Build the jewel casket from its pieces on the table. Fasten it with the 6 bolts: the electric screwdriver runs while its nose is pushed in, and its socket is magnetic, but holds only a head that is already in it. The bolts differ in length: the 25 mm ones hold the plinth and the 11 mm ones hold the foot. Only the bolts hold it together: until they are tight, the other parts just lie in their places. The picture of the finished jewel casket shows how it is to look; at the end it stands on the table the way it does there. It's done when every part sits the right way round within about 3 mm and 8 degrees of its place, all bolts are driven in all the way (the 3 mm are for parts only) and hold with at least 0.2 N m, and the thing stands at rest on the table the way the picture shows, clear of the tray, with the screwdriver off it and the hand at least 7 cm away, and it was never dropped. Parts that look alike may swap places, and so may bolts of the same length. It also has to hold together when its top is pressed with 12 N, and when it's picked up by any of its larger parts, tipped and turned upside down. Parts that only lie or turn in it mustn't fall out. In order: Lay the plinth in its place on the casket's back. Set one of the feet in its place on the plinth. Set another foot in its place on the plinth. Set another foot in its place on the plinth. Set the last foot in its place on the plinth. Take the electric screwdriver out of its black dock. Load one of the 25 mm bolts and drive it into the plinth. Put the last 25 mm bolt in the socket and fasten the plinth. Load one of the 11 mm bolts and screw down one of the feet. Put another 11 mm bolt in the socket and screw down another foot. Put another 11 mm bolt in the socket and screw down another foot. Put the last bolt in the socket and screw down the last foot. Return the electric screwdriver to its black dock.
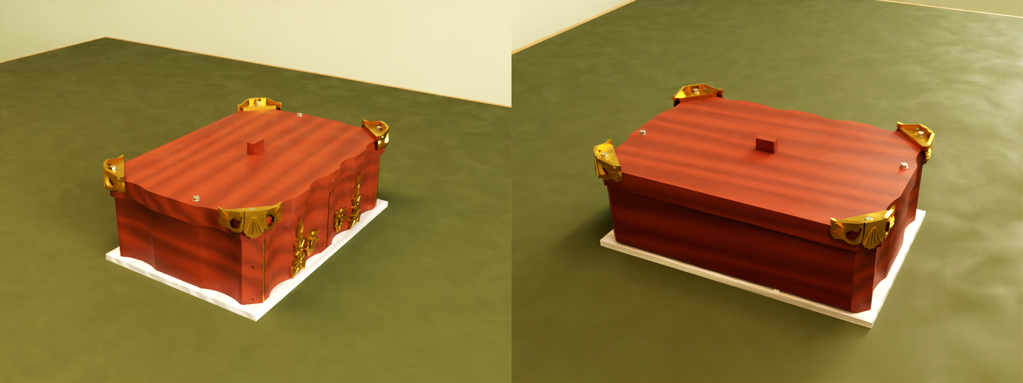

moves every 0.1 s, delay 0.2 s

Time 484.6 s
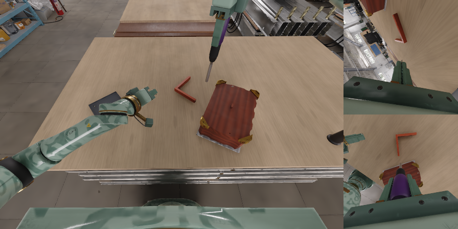C556 R534554355501600499554500584034e580516303 L485602348545538581425566510002e399592266 E500556

R456495492 L529503496529508522500
R461499490501499500500 L526502502528506521500
R472504492501499500500 L520501508523505517500
R486509496 L513501511513503509500
R496510499 L508501511505501503500
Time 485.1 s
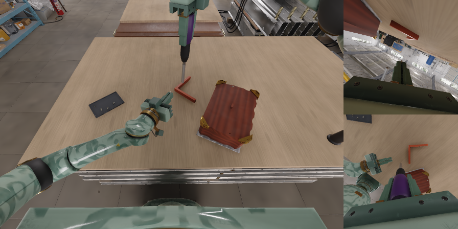C556 R508552351501600500551500586034e560513305 L502603347550509586413508549002e410598267 E500556

R501507500 L505501508
R501503499 L503500504
R501502499 L501499503
R501501500
hold
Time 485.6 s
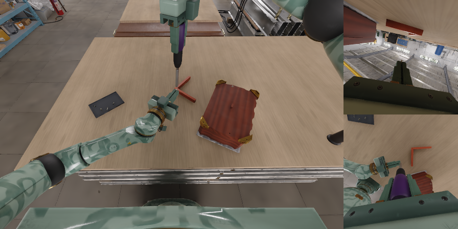C556 R506557350501600500551500586034e560515305 L506604351551505586414499551002e414598269 E500556

hold
L500499499
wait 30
R499499499
R498501499500499500500
R498502499
